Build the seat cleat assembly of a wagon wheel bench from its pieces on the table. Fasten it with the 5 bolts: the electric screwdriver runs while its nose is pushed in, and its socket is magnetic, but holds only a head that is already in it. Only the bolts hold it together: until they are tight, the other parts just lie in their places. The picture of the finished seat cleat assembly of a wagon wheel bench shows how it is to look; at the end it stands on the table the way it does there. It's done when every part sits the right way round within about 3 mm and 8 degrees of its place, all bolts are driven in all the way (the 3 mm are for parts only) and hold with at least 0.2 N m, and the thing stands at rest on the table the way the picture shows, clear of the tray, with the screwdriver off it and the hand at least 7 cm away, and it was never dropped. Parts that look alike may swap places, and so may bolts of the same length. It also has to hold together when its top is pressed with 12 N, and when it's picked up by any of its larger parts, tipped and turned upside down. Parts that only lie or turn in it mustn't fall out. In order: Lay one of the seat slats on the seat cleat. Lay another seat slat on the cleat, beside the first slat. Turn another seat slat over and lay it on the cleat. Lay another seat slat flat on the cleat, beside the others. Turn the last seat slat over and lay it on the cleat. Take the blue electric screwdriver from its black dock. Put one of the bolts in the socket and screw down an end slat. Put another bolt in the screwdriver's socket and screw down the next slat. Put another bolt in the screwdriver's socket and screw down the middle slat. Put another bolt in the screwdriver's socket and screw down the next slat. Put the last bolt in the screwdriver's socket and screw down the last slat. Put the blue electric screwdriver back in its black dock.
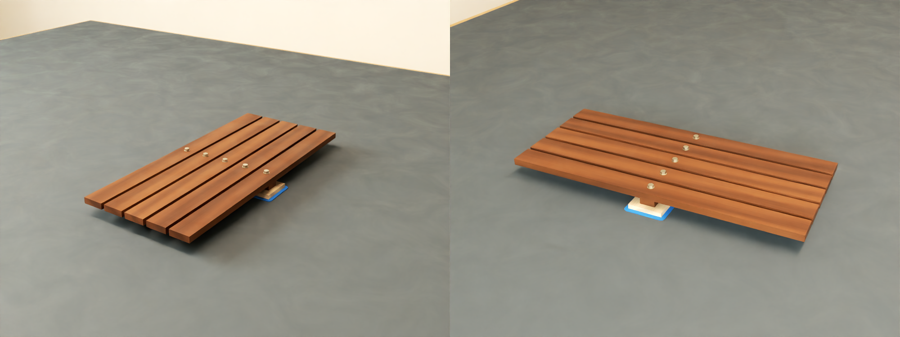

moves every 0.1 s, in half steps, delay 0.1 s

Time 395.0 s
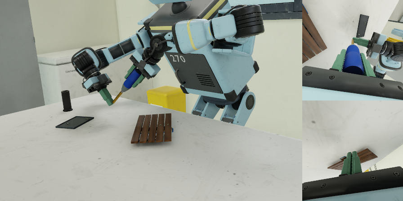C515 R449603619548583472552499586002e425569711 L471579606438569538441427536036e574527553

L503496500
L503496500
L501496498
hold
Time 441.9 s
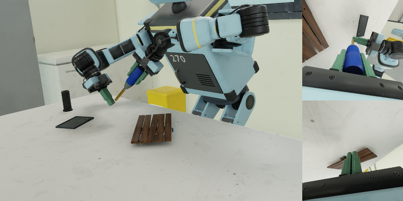C515 R449603619549582471552499586002e426570711 L474576604438569537441428536036e578527553

L495502503
L496504502
L496504502
L496502502
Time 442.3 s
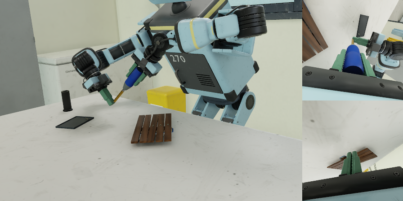C515 R449603619549582471552499586002e426570711 L473577605438569537441428536036e576528553

R500498500
hold
hold
hold
hold
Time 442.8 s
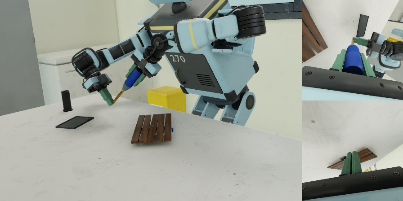C515 R449603619549582471552499586002e426570711 L472577605438569538441428536036e576528553

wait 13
L499502502
L496504505
L493506505
L493508505
L493508505
L495506503
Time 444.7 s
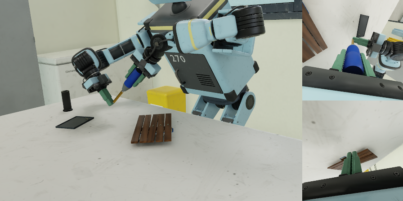C515 R449604619548583472552499586001e426570712 L471578606438569537441428536036e575528553

hold
hold
hold
hold
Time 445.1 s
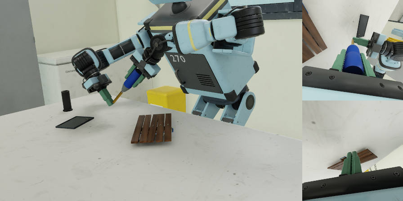C515 R449604619548583472552499586002e426570712 L471579606438569537441428536036e574528553

L499502502
L500500500
L503498500
L504496498
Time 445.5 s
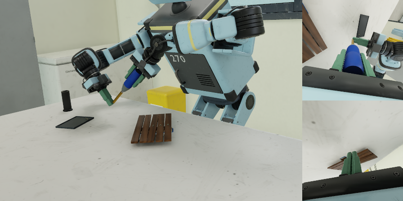C515 R449604619548583471552499586001e426570712 L471578606438569537442428536036e574528553

L504496498
hold
hold
hold
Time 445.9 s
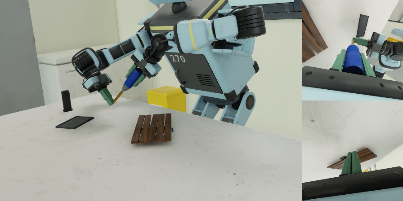C515 R449603619549582471552499586001e426570711 L472578605438569537442427536036e575528553

hold
hold
hold
hold
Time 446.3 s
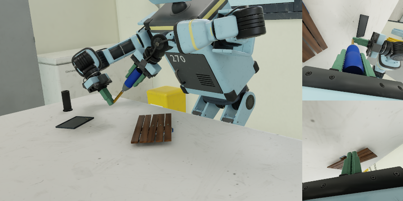C515 R449603619549582471552499586001e426570711 L472578605438569537442427536036e575528553

hold
hold
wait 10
R500500500500500500514
R500502500500500500511
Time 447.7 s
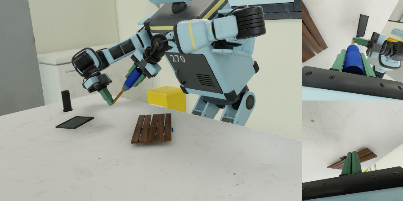C515 R449603619549582471552499586002e426570711 L472578605438569537442427536036e575528553

hold
R502500501
hold
hold
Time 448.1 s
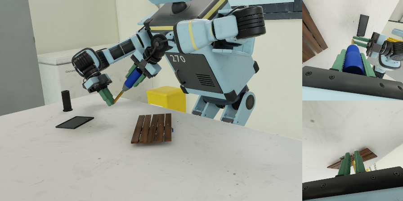C515 R449603619549582471552499586012e426570711 L472578605438569537441428536036e575528553

hold
L500498500
hold
hold
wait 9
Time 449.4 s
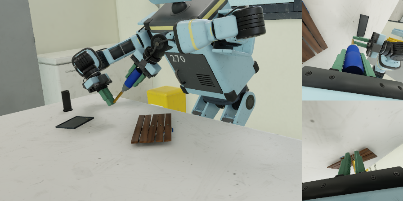C515 R449603619549582471552499586012e426570712 L472578605438569537441428536036e575528553

hold
hold
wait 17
R499500502 L501496498
R495498503499498502500 L505492497
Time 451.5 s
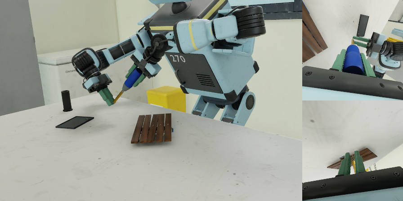C515 R449603619549582471552499586012e426570712 L472578605438569537441428536036e575528553

R489496507496492505503 L513488490498500499500
R483494509493482509500 L519482482496500492500
R477498513486468517495 L521482471489500481500
R472502516482452526500 L521484458481500470500e490458510
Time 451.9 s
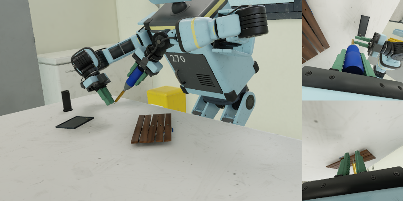C515 R447603620548583472546503589015e425569712 L474576603440571536439430537036e578527553

R471506518477440533500 L521488451474500462500
R470508515476432534500e494484501 L521490445472500455500
R472508513476426534500 L519494444470500454500
R472512513477422535500 L521500445469500452500
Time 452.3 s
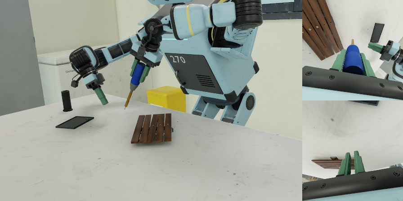C515 R441604623540589476503525597010e424567713 L479573593462590523424456547036e573518556

R470516515478420534500 L520502449472498455500
R470512515481418534500 L517502460477498464500
R470512515484416533500 L512506472484500475500
R473512515486418530500e496484499 L507508485491500485500
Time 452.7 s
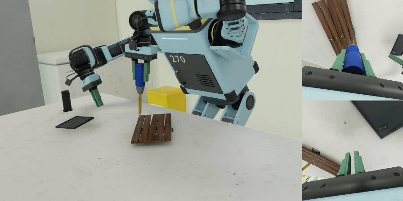C515 R435606626531593481450533580010e424565713 L482574584490599506415488552036e561511560

R473512515489418527500 L502506494495500493500
R472512516490416525500
R472514516493412525500
R472512513496410525500
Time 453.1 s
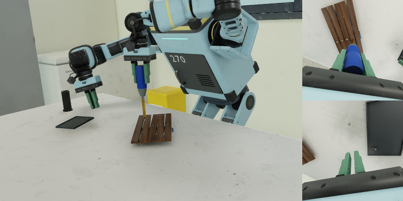C515 R429609629519598488405521524010e423563713 L484575581499600500415499553036e558511561

R473510512498412522500e497482495
R473512515499416520500 Le500494503
R473514515502424517500 L500498500
R477520513503432515500
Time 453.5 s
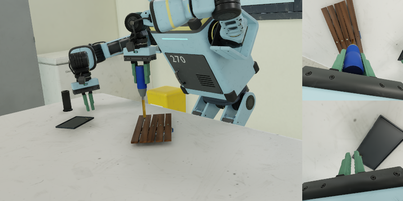C515 R423611632508600495408505461010e422560712 L484576581499600500415499553036e558510561

R484524508504446511500
R491526505502464507500
R495522503502480504500 L500498500
R498516503
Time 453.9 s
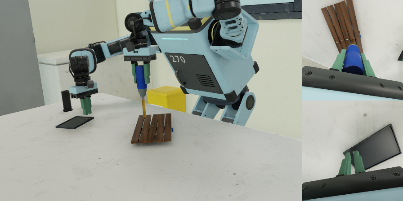C515 R420616634501600499431500428010e423560712 L484576581499600500415499553036e558510561

R502510501
hold
hold
hold
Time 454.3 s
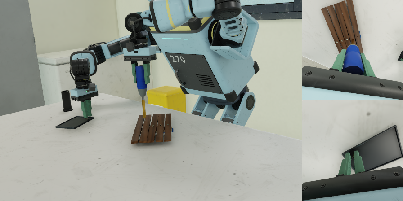C515 R420619634500600500434500425010e423561712 L484576581499600500415499553036e558510561

hold
hold
hold
hold
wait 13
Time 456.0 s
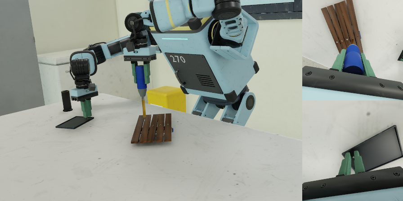C515 R420619634500600500433500425010e423561712 L484576581499600500415499553036e558510561

hold
hold
hold
hold
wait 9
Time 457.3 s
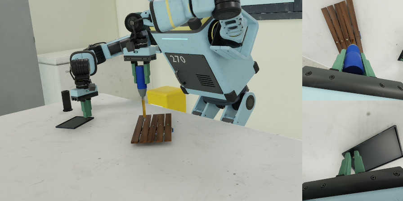C515 R420619634500600500433500425010e423561712 L484576581499600500415499553036e558510561

hold
hold
hold
hold
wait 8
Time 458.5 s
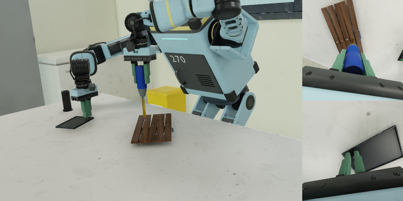C515 R420619634500600500433500425010e423561712 L484576581499600500415499553036e558510561

hold
hold
hold
hold
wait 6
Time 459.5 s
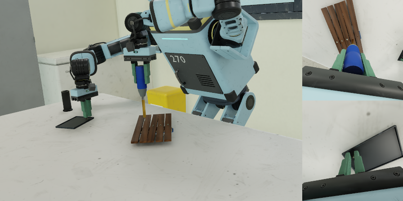C515 R420619634500600500433500425010e423561712 L484576581499600500415499553036e558510561

hold
L501504498
L502508497
L502510497
L501510498
